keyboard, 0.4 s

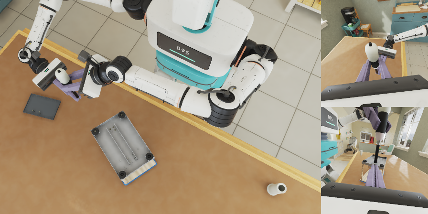R -322 1012 406, 77 12 -63, -63 0 -77, 2. L -314 872 400, -78 62 12, 16 1 99, 29. Base. Camera 1220, 0 94 34, 100 0 0

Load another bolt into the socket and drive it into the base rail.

R> r12 x2 L> x29
